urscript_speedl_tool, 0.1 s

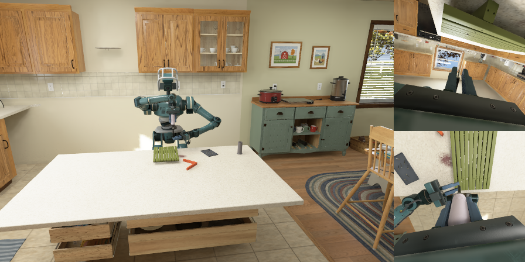R -206 522 2053, 0 100 0, -95 0 -32, 33. L -198 683 2056, -91 12 -39, 40 1 -92, 13. Base. Camera 1568, 0 29 96, 100 0 0

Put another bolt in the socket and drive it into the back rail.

speedl(in_tool([0.000, 0.000, 0.000, 0.00, 0.00, 0.00]), a=5) # right
rq_move(252) # right
speedl(in_tool([0.000, -0.001, -0.025, 0.00, 0.00, 0.00]), a=5) # left
rq_move(226) # left
set_base([0.000, 0.000, 0.00])
